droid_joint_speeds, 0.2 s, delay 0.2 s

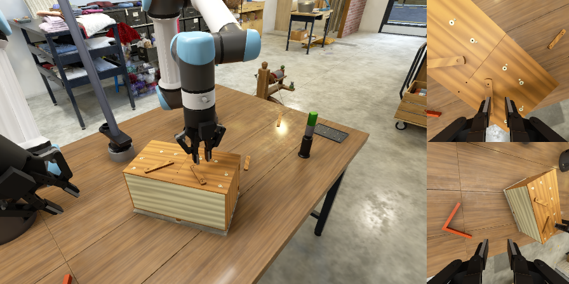R joints -16 -20 116 89 67 -17, 429 -288 290, 1 41 -91, 0 91 41, 32. L joints 30 10 97 107 90 7, 469 33 228, -1 -1 -100, 39 92 -1, 24. Camera 854 -306 619, -58 58 -57, 72 69 -3

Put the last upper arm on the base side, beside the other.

[0.00, 0.00, 0.00, 0.00, 0.00, 0.00, 0.62, -0.36, -0.36, 0.41, 0.04, 0.02, -0.79, 0.65]
